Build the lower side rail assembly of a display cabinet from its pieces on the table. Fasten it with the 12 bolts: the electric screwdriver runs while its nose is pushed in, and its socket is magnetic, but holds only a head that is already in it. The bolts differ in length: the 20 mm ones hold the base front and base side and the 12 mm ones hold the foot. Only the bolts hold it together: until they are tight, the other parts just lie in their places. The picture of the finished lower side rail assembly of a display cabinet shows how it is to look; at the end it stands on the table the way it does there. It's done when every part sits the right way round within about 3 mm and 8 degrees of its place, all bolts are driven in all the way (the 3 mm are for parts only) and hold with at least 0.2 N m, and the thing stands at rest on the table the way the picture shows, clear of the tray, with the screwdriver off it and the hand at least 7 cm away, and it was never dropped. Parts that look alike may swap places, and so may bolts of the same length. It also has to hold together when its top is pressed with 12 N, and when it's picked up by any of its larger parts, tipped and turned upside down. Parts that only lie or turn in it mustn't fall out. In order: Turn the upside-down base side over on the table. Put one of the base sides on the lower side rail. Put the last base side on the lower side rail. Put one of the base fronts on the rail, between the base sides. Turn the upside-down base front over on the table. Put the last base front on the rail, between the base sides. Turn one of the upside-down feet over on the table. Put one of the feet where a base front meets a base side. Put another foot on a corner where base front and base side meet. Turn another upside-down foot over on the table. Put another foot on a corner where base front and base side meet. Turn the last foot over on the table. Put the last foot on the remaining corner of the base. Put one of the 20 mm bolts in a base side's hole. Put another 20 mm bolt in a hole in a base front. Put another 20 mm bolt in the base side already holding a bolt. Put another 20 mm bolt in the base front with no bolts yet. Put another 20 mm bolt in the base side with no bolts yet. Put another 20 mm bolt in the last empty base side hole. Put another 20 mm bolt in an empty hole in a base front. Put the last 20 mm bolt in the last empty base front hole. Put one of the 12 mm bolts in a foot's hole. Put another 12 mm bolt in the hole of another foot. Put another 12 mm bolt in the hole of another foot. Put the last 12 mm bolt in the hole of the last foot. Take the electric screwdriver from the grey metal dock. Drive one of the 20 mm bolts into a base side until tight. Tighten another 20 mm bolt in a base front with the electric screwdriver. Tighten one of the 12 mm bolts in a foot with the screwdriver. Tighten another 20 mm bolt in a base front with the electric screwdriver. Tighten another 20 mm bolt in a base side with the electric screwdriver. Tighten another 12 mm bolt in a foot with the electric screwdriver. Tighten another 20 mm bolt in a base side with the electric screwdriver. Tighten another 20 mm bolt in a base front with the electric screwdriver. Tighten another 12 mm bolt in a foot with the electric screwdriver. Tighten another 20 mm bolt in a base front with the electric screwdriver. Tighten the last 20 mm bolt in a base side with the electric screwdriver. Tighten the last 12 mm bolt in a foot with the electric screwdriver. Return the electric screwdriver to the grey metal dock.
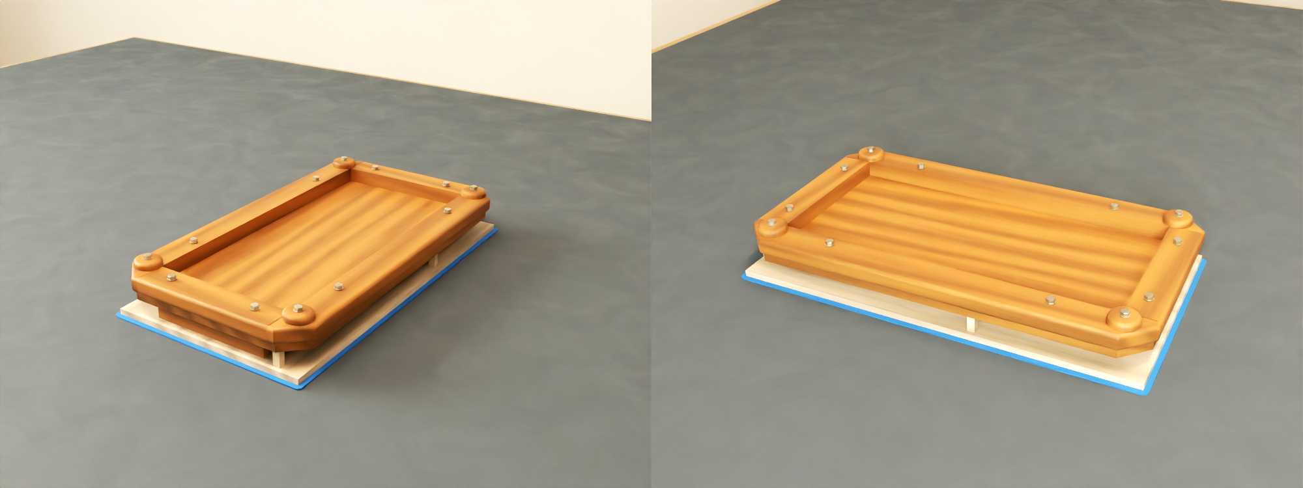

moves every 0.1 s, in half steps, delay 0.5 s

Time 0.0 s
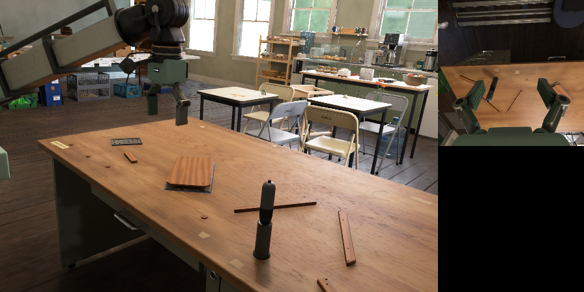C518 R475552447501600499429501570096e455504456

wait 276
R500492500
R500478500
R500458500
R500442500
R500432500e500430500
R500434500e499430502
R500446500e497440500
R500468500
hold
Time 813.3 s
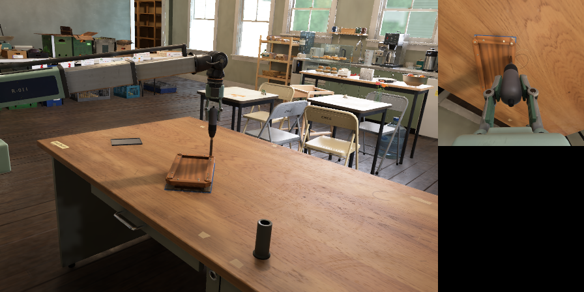C518 R502590615499600500600501507034e479537603

R503504500
R504504498
hold
R504502498
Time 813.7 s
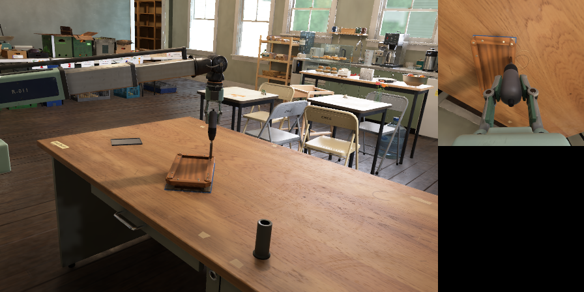C518 R502592615499600500600501507034e479538604

hold
hold
hold
hold
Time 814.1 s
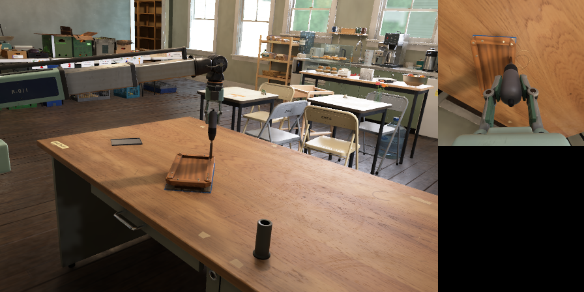C518 R502592615499600500600501507034e480538603

hold
hold
hold
hold
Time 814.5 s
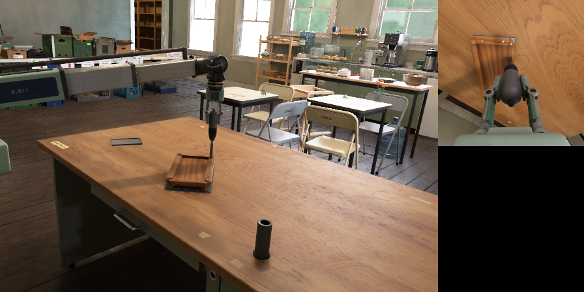C518 R503592615499600500600501507034e480538603

R500506500
R500510500
R500514500
hold
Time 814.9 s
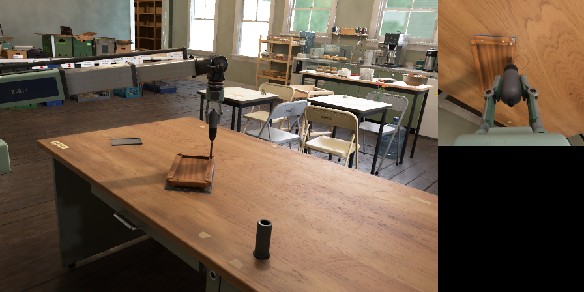C518 R503592615499600500600501507034e480538603

R502512501
R502512501
hold
R502514501
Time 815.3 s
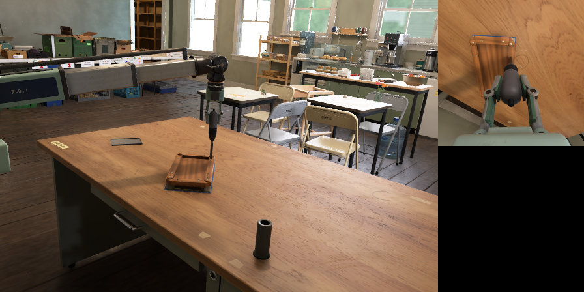C518 R503592615499600500600501507034e480539603

hold
R502514501
hold
R502516501
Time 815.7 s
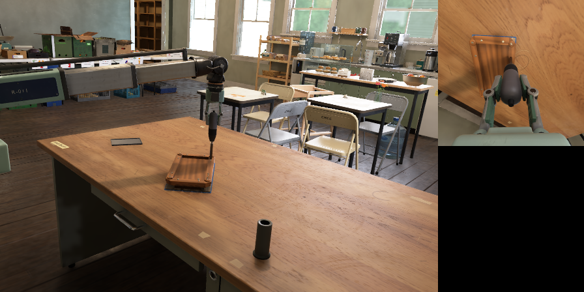C518 R503593615499600500600501507034e480540604

hold
hold
R503516500
hold
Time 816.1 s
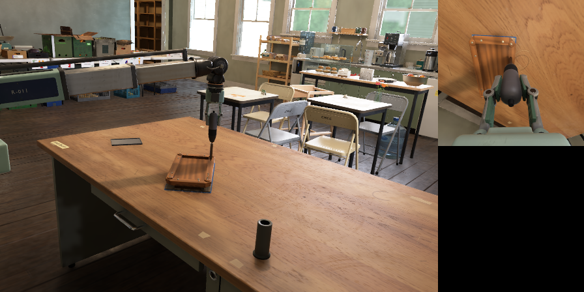C518 R503594615499600500600501507034e480540604

hold
R502516501
R502518501
hold
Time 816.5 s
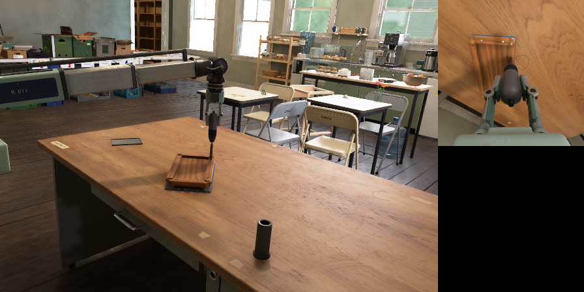C518 R503594615499600500600501507034e480540604

R502516501
hold
hold
R502516501
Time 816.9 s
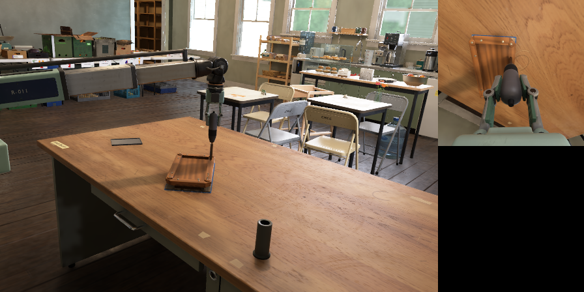C518 R503594615499600500600501507034e480540603

hold
R502518501
hold
hold
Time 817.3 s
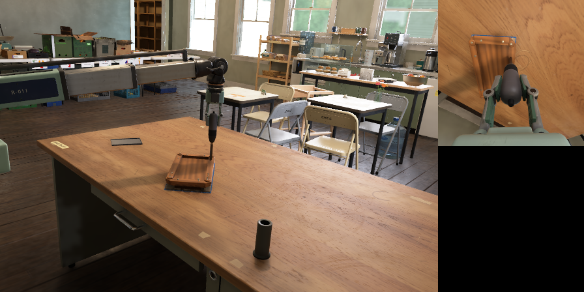C518 R503594615499600500600501507034e480540604

hold
hold
hold
hold
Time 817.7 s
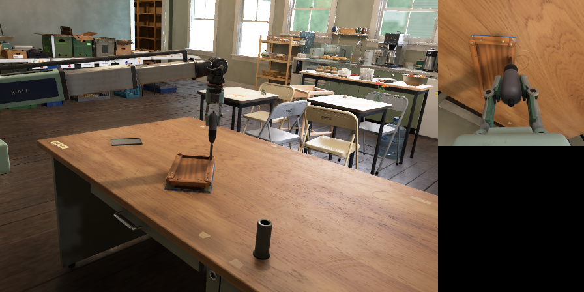C518 R503594615499600500600501507034e480541604

hold
hold
R503518500
hold
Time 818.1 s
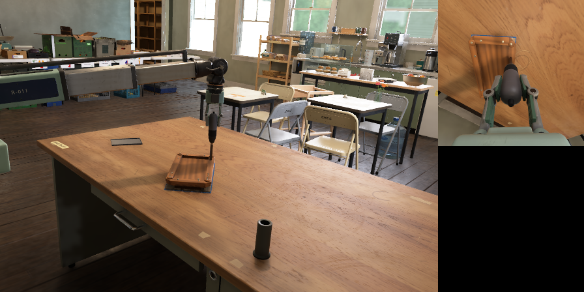C518 R503594615499600500600501507034e480541604

hold
hold
hold
hold
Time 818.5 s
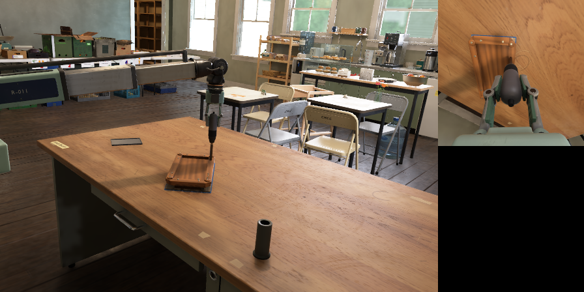C518 R503595615499600500600501507034e480541604

R502518501
hold
hold
hold
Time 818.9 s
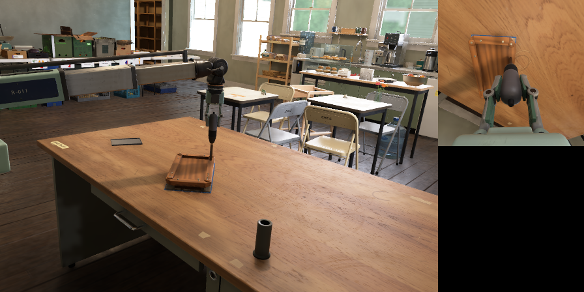C518 R503595615499600500600501507034e480541603

hold
R502518501
hold
hold
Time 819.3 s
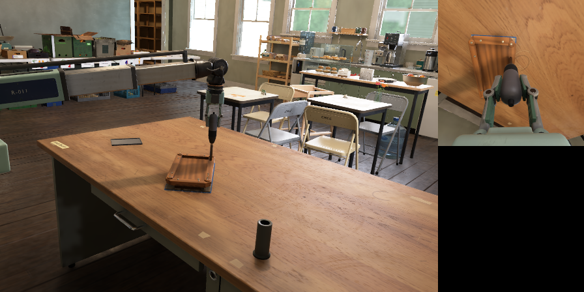C518 R503595615499600500600501507034e480541603

hold
hold
hold
hold
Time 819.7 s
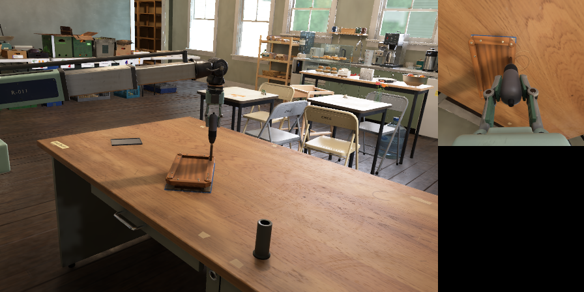C518 R503595615499600500600501507034e480541604

hold
hold
hold
hold
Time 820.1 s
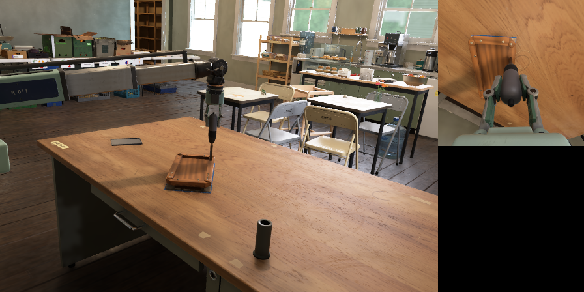C518 R503595615499600500600501507034e480541604

hold
hold
hold
hold
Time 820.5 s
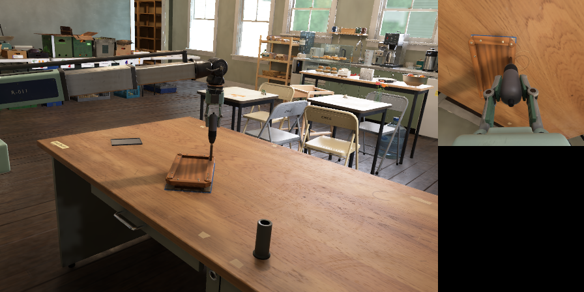C518 R503595615499600500600501507034e480541604

hold
hold
hold
hold
